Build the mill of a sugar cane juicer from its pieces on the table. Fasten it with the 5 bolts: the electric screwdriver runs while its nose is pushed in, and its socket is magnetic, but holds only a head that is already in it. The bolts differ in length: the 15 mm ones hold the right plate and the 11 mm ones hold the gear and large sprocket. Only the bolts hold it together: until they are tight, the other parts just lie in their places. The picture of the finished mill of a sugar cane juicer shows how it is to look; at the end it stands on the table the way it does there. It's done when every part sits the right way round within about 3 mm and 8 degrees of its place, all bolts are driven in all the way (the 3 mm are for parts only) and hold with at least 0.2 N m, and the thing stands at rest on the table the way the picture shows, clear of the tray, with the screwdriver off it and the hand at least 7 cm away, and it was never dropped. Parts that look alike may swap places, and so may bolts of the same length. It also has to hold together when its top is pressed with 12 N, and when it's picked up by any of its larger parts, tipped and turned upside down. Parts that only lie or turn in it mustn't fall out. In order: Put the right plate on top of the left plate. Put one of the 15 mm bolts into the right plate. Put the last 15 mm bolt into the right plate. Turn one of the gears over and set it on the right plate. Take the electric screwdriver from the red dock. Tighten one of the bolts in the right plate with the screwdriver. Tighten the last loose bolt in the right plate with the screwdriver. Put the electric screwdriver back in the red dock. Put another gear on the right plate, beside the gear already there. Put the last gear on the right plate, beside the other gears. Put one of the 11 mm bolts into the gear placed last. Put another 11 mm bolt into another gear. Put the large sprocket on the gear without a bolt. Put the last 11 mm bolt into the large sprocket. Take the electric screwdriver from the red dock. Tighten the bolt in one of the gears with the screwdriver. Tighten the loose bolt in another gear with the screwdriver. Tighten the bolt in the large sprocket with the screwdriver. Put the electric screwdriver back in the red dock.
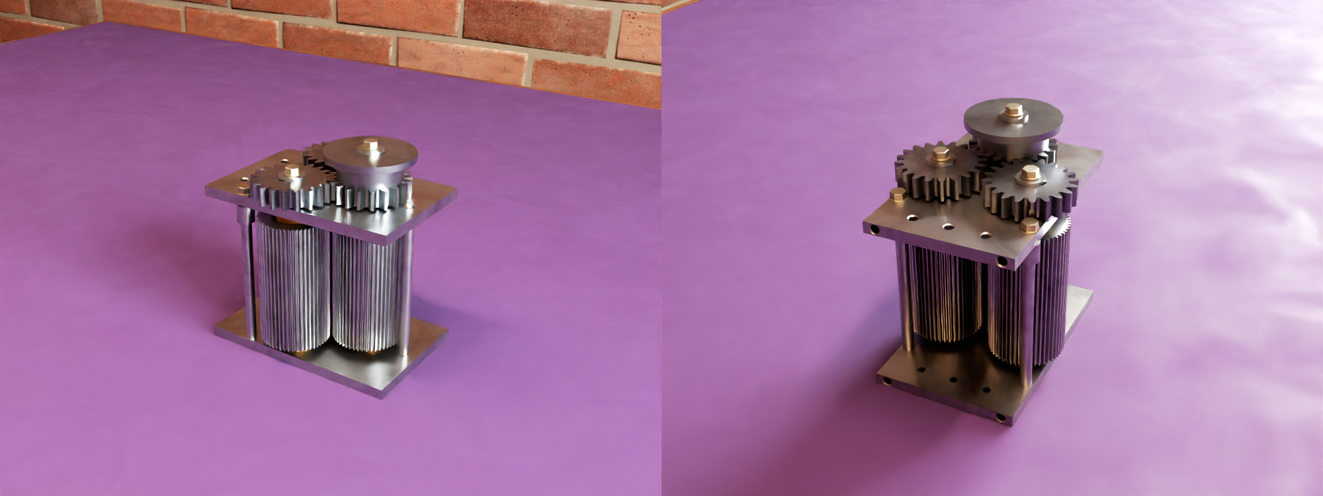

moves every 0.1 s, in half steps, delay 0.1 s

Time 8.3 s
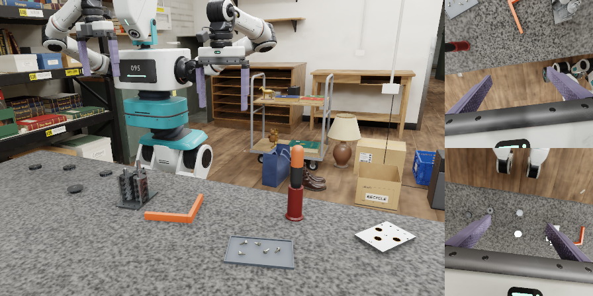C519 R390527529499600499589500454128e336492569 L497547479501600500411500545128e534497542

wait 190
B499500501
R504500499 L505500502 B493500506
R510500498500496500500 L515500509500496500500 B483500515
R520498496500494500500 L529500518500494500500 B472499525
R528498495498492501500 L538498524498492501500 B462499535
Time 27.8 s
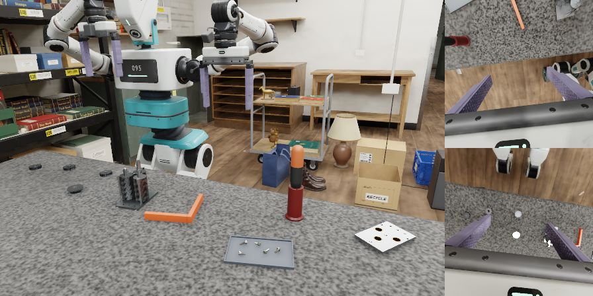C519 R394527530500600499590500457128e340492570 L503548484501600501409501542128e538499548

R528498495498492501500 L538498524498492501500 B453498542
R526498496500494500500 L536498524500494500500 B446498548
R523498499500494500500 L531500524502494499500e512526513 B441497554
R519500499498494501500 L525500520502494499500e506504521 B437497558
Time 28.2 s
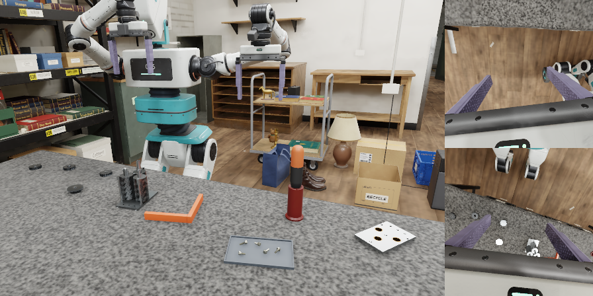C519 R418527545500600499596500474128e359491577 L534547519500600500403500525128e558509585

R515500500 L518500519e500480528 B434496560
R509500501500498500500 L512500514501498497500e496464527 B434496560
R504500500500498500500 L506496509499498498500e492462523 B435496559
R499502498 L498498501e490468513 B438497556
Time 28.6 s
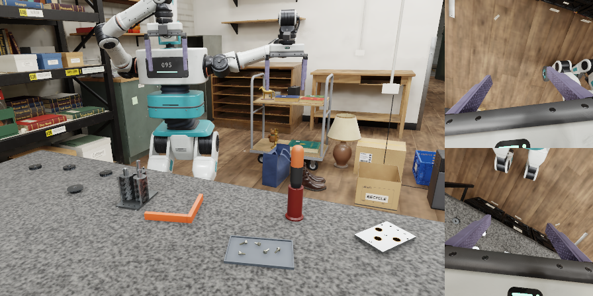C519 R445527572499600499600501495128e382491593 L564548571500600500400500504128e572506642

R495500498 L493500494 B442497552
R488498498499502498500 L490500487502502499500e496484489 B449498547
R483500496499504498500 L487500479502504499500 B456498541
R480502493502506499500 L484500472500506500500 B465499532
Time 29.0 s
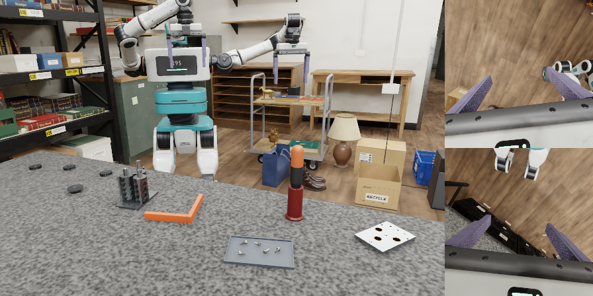C519 R461527600500600498599500511128e395491610 L578547618500600500401500488128e573501690

R477502492502508499500 L480500467500506500500 B475499523
R475502491500508500500 L478500461500508500500e500490468 B486500514
R472502490500508500500 L479500459500508500500 B496500507
R479502491 L485502467500506500500e500492472 B508500509
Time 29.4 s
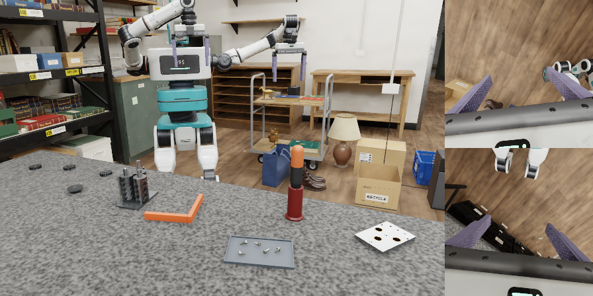C519 R462527612500600498599500513128e395491617 L579547633501600500401501486128e572499706

R494500496 L496502489500502500500 B520501520
R513500501503496501500 L511502517500496500500e512532513 B531501534
R529502508501492502500 L523502540500492500500 B541502546
R530502511500490500500 L519502548501490502500 B550502556
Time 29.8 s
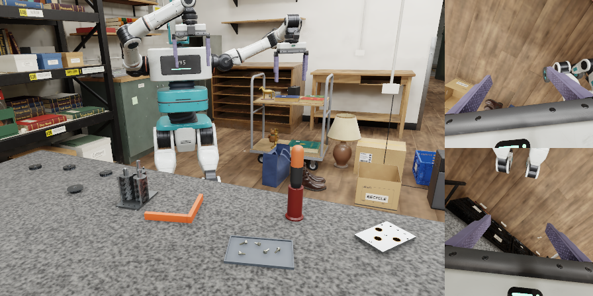C519 R467527605501600499598500518128e400491607 L583547632501600500402501481128e574500704

R527500508500490500500 L514502546501490502500e502534532 B557503563
R522500506500492500500 L507518545509492501500e487492533 B562504568
R516500508500494500500 L503516540509494501500e470444532 B564505571
R511500506500496500500 L504494520500496500500e462434524 B563504571
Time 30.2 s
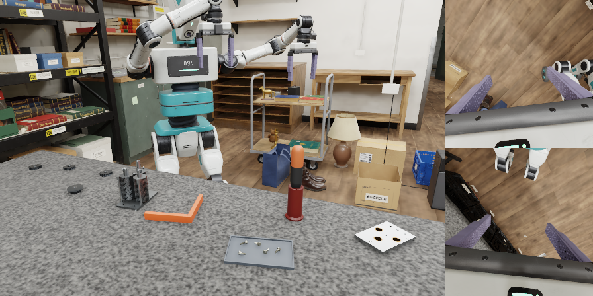C519 R495527591501600499590500543128e429491580 L600549647500600502410501457128e576507712

L501480502494500496500 B561504568
R497500499 L500488496e492486501 B556503563
R496500495500504500500 L504500488500502500500 B549503555
R490500491500506500500 L504504477501504502500 B541502545
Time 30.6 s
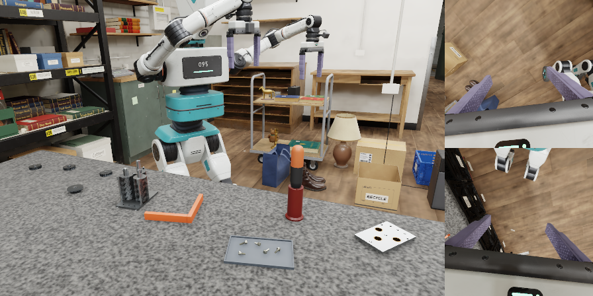C519 R523527580501600499579500562128e461491555 L614547656501600500422501438128e570498716

R484500487499508498500 L504500466500506500500 B531501534
R479500480499508498500 L505498455500508500500e527502472 B519501522
R476498477500510500500 L505498448500510500500 B507500509
R476498477500512500500 L505500444500512500500e525490462 B502500497
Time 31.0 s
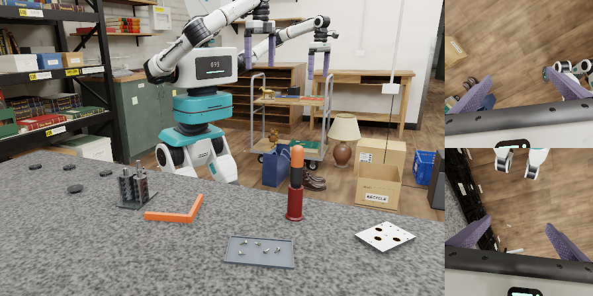C519 R536527572501600499575500566128e477491541 L622547654500600501426501433128e576497712

R473500476500510500500 L503498443497512499500 B505500487
R477500475500510500500 L504500445497510499500e514482466 B511500478
R480502478501510502500 L504502451500508500500 B516499470
R482502483501508502500 L502500456500508500500e509484468 B520499463
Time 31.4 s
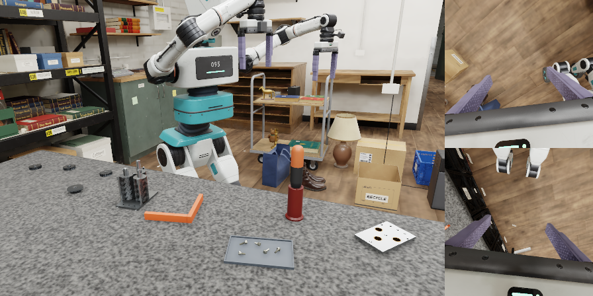C519 R530527564501600499582500557128e470492534 L624547636500600501418500442128e584493697

R481500486500506500500 L499498460499508498500 B523499455
R484500487500506500500 L498500462497506499500 B526499448
R484500487500506500500e479496491 L497500465500506500500 B530499442
R483500490500506500500 L495500465500506500500 B533498436
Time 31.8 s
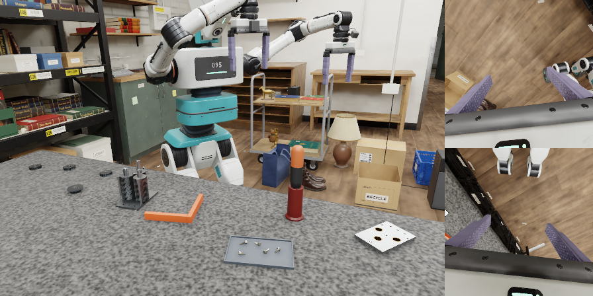C519 R521527545501600498591500540128e458492524 L627547598500600501409501459128e597489666

R484500492502506499500 L494500468500506500500 B535497431
R484500493502506499500 L490500474 B537497426
R487498494500504500500 L492500480497504499500 B538498423
R490500497501504502500 L495500483497504499500 B540497421
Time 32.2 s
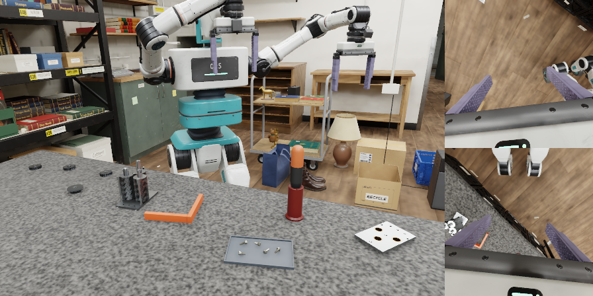C519 R505527522501600499599499516128e439492514 L621547546500600501402500483128e607486619

R493500499 L496500489 B541497420
R492500497 L492498490500502500500 B541497419
R496500500 B540497419
B539497421
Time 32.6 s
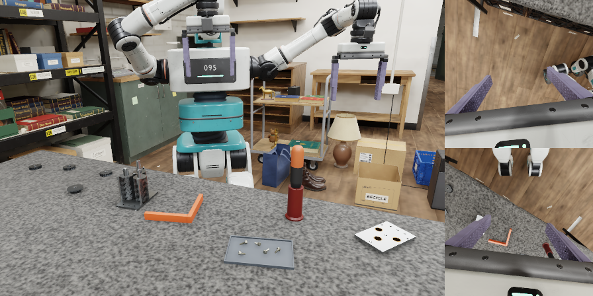C519 R484527500500600499599500489128e418492510 L602548493501600501400500509128e607485568

R501500502 L501500502 B538497423
R504500500 L504500505 B537497426
R506500500498498501500 L510500509498498501500 B535498430
R510500498498496501500 L513500512498496501500 B533498436
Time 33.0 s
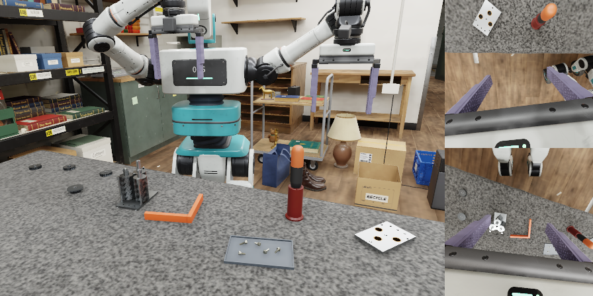C519 R460527486500600499594500466128e399492510 L573548451501600501406500533128e596485522

R513498499500496500500 L519500514500496500500 B530499441
R514500497500496500500 L521500515500494500500 B526499447
R515500494500494500500 L523500514500494500500 B523499454
R517498495500494500500 L528498517500494500500 B519499463
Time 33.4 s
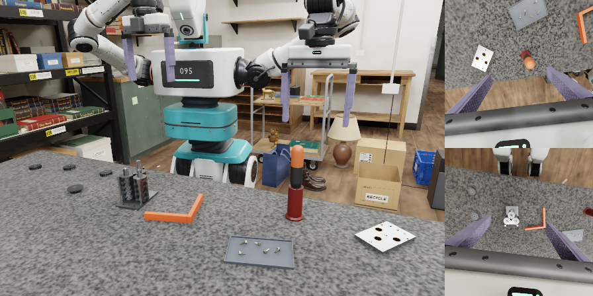C519 R442527477500600499588500452128e386492513 L549548425501600500412500547128e584487492

R519500494500494500500 L531500518500494500500 B515500471
R521500494500494500500 L533500519500494500500 B511500478
R521498494500492500500 L535500518500492500500 B506500486
R520500492498492501500 L535500516500492500500
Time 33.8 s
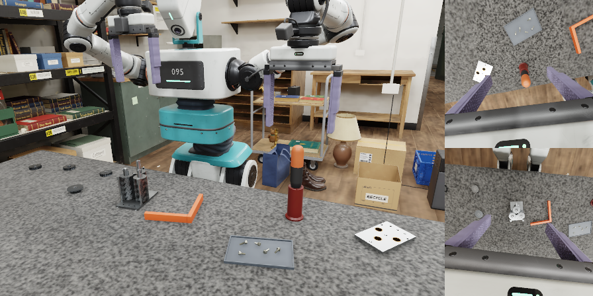C519 R435527473500600499585500448128e383492514 L539547416501600500414500551128e579491479

R523500493498492501500 L535500518500494500500
R519500494 L529500514500494500500
R509500494500498500500 L516500507
L506500504
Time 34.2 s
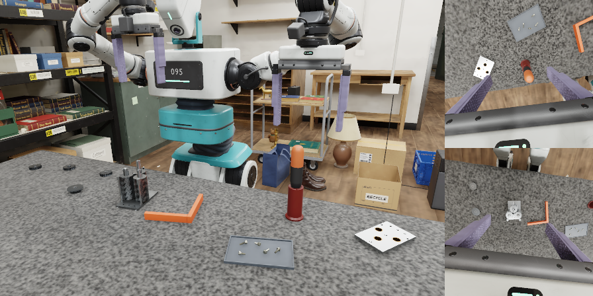C519 R439527471499600499588500452128e386491512 L545547419500600500412500547128e583496482

hold
hold
hold
hold
hold
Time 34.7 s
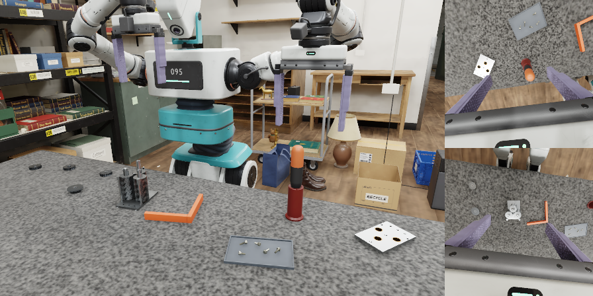C519 R439527471500600499588500452128e386491512 L546548419501600500412500547128e584497482

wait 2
R500494500 L500494500
R500480500e500480500 L500480500e500482500
R500466500e500464500 L500466500e502464499
R500454500e497452499 L500454500e502452499
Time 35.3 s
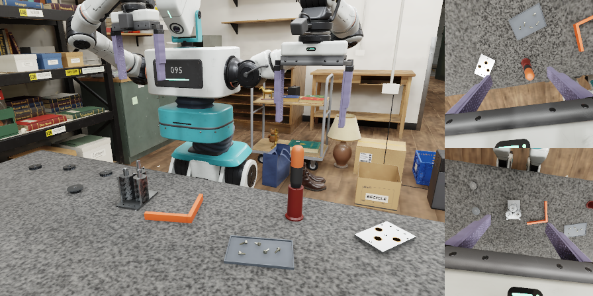C519 R439524471500600499588500452128e387490512 L546544419501600500412500547128e584495482

R500446500e497446499 L500446500e500444500
R500440500e497438499 L500440500e502438499
R500438500e497436497 L500438500e504436499
R500442500e495438493 L500442500e506438498
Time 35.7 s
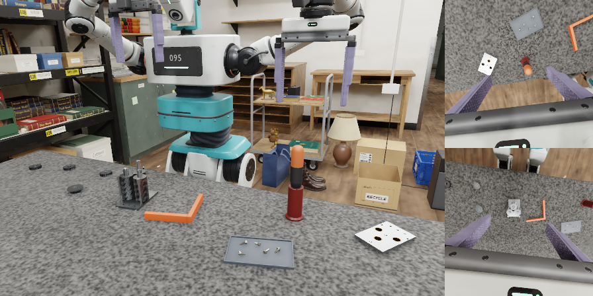C519 R439511471500600499588500452128e387478513 L546532419501600500412500547128e583483482

R500450500e493444492 L500450500e509444496
R500460500e489454489 L500460500e511456496
R500474500e489468489 L500474500e511470496
L500490500
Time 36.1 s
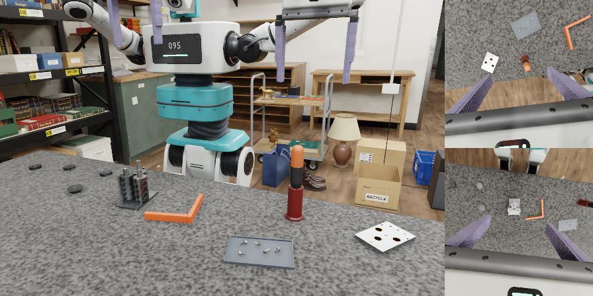C519 R439501471500600499588500452128e387467513 L546522419501600500412500547128e583472483

R502498499
hold
hold
hold
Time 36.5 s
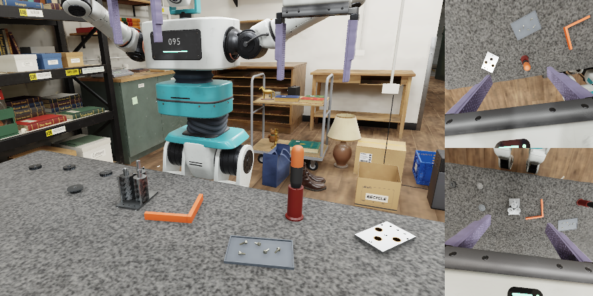C519 R439501471499600499588500452128e387465512 L546521419501600500412500547128e583471482

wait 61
R498502501500500500496
R483512507e480500510
R467524513500500500489e458496524
R448536521e438490540
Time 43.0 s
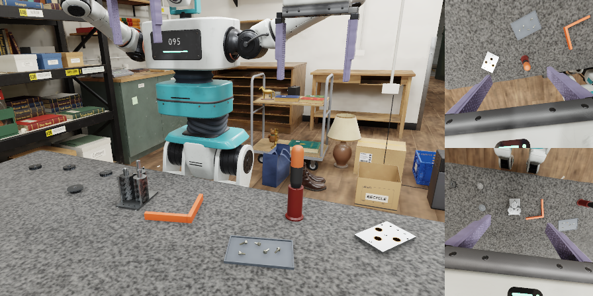C519 R438502471499600499588500452127e385465513 L546521419500600500412500547128e583471482

R434548529500500500492e428486557
R425552534e426488569
R422552536502500499492e427504564
R421554534
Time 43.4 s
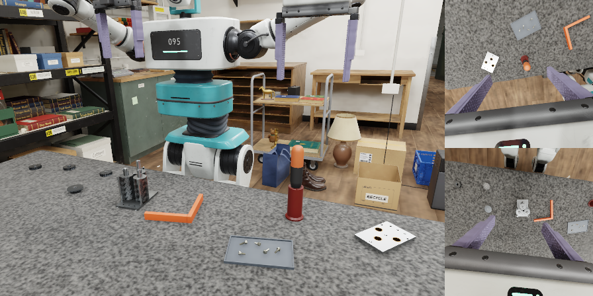C519 R424512477499600498588500452109e370463525 L546521419500600500412500547128e583471482

R424556531500500500493
R426556530
R425556533503500501492
R424554535e450538559
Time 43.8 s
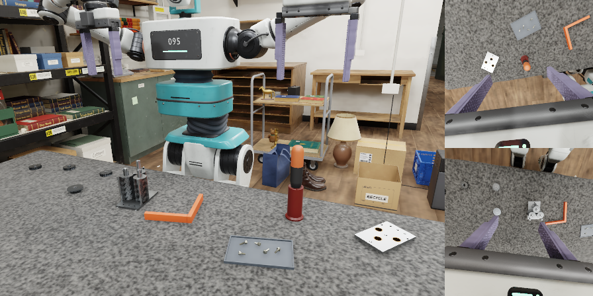C519 R407524485500600498588499452094e355471537 L546521419500600500412500547128e583471482

R423552533501500502492
R425552534
R425556534500500500492
R424554535
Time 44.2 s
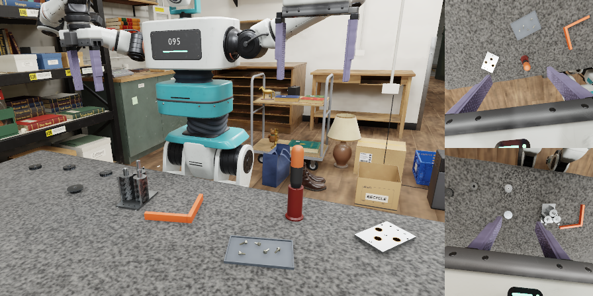C519 R391536492499600498588500452078e345480551 L546521419500600500412500547128e583471482

R424552535501500502493e476534570
R425550534
R429546533501500502497
R441538526
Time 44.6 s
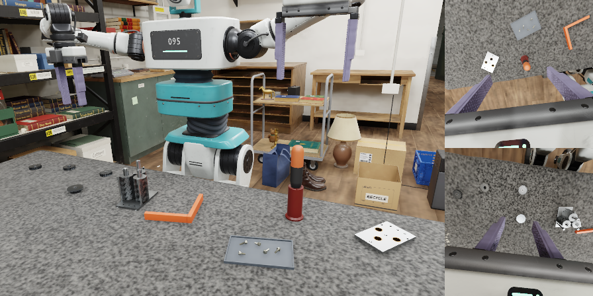C519 R374547500499600498588500452063e340488566 L546521419500600500412500547128e583471482

R457526517
R476514510
hold
hold
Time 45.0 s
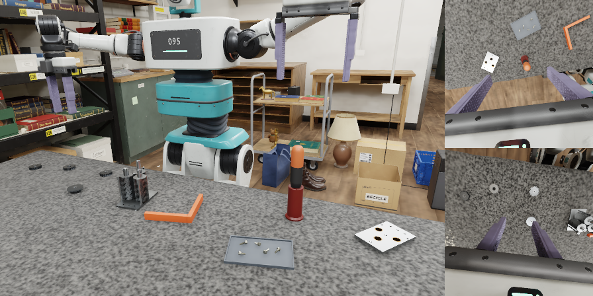C519 R364554504499600498588500452060e338493575 L546521419500600500412500547128e583471482

hold
hold
hold
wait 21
L504502499
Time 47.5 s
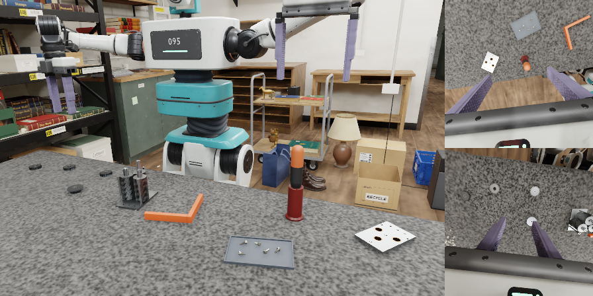C519 R364554504499600499588500452060e338493574 L546521419501600500412500547128e583471482

L511504496
L519510493499500503500e507508506
L529514491498500505500e511510511
L536518488498502505500e513514512
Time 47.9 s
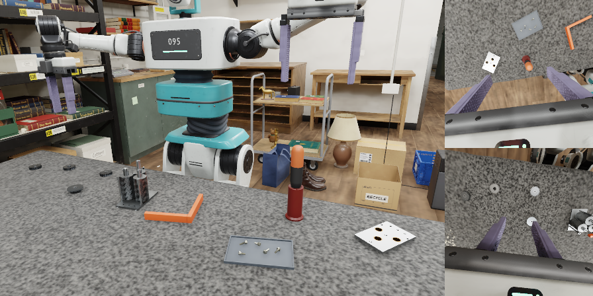C519 R364554504499600499588500452060e338493575 L549523418499600500412500547128e584472483

L542526485498502505500e513518510
L546532486498502505500e515522511
L552538483497504503500e515526511
L554546485497506503500e516528508
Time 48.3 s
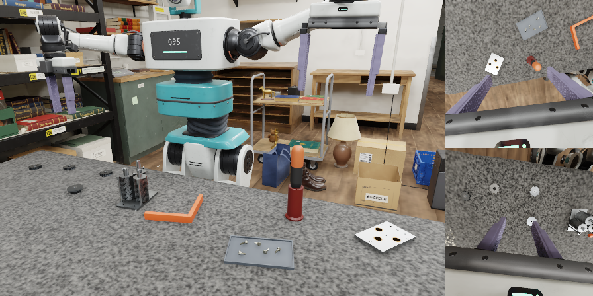C519 R364554504499600499588500452060e338493575 L558529415495600498413496548128e587476485

L555552486498506505500
L552558485498508505500
L553566487499512503500e510536504
L549570489498514501500e509538501
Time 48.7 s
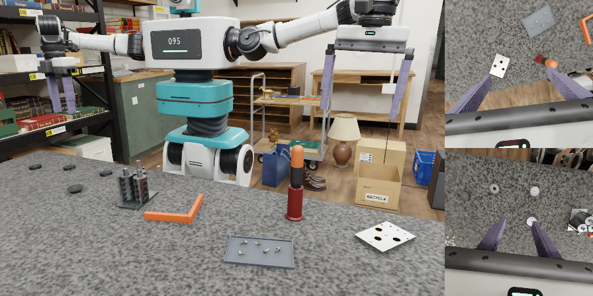C519 R364554504499600499588500452060e338493575 L570541411490599497416493554128e591483487

L545572488498514501500e508540499
L539574491499516498500e504538494
L535574490499520498500e501534491
L529574491499522496500e500534489
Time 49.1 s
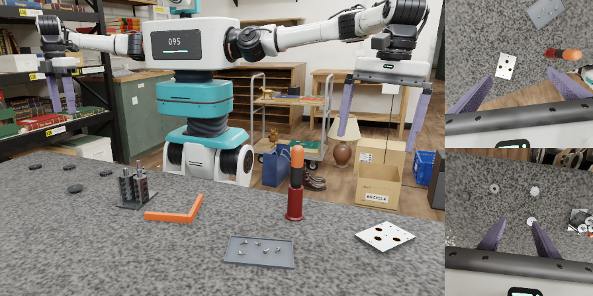C519 R364554504499600499588500452060e338493575 L579557409489599498423493564128e592492487

L524568490499522496500
L522562491500522494500
L520558490500522494500e493526483
Re500494500 L517550489500522494500
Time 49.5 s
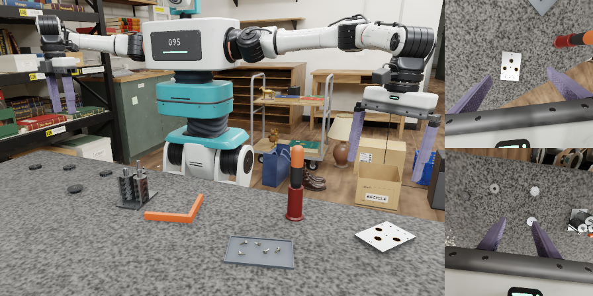C519 R364554504499600499588500452060e338493575 L585572407492600499435495576128e592498484

L515542490499522492500e492518486
Re501494502 L513534490499520492500
L511530491500516494500
L511522491500514494500
